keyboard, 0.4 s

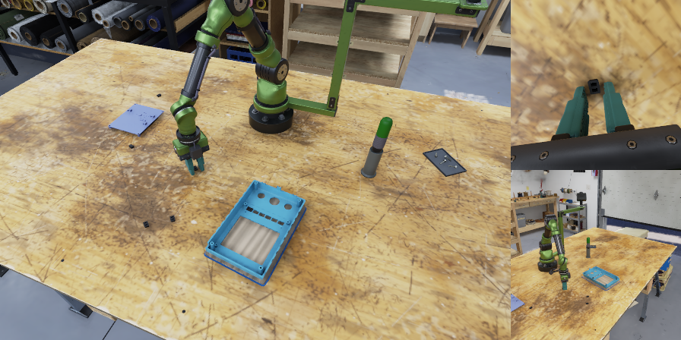R -203 706 701, 0 100 0, 85 0 53, 23. Camera 1481, -1 72 70, 100 2 0

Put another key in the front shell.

> x10
